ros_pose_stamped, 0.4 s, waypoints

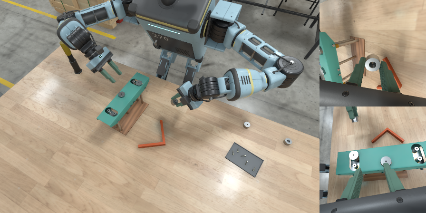R 480 -90 247, 0 66 -75, 100 3 3, 44. L 423 189 158, 0 -60 -80, 26 77 -58, 30. Base. Camera 904 369 901, -47 -27 -84, -46 89 -2
right_pose: {position: {x: 0.4795, y: -0.0898, z: 0.2468}, orientation: {x: -0.645, y: -0.676, z: -0.258, w: 0.244}}
right_gripper: {position: 0.0438}
left_pose: {position: {x: 0.4233, y: 0.1892, z: 0.1578}, orientation: {x: 0.126, y: 0.940, z: -0.314, w: 0.043}}
left_gripper: {position: 0.0298}
base: {forward: 0.0000, left: 0.0000, turn_left: 0.000}

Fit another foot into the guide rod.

right_pose: {position: {x: 0.4538, y: -0.1216, z: 0.2668}, orientation: {x: -0.577, y: -0.592, z: -0.401, w: 0.395}}
right_gripper: {position: 0.0478}
left_pose: {position: {x: 0.4237, y: 0.0749, z: 0.2212}, orientation: {x: 0.115, y: 0.847, z: -0.515, w: 0.068}}
left_gripper: {position: 0.0148}
base: {forward: 0.0000, left: 0.0001, turn_left: 0.000}
